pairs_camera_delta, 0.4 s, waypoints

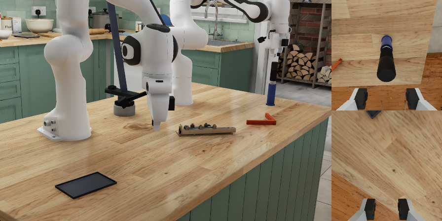R -30 40 1216, -3 96 27, -14 -27 95, 30. L 567 -288 2114, -3 97 26, 65 -18 74, 52. Camera 1295, 3 -96 -27

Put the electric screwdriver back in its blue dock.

done
